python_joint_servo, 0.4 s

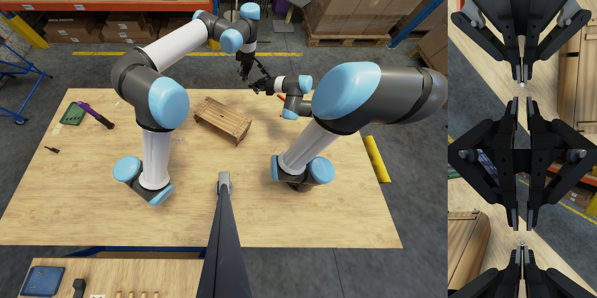R joints -6 8 138 185 40 -43, 544 -155 200, 49 71 -50, 82 -57 0, 2. L joints 34 34 63 96 86 89, 573 -112 236, -4 -7 -100, -82 58 -1, 12. Camera -103 0 839, 38 0 -93, 1 -100 0
right.servo_j([-0.113, 0.136, 2.417, 3.231, 0.701, -0.757])
right.gripper.move(0.002)
left.servo_j([0.596, 0.585, 1.094, 1.674, 1.497, 1.551])
left.gripper.move(0.012)

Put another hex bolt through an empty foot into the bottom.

right.gripper.move(0.000)
left.servo_j([0.601, 0.586, 1.095, 1.677, 1.497, 1.556])
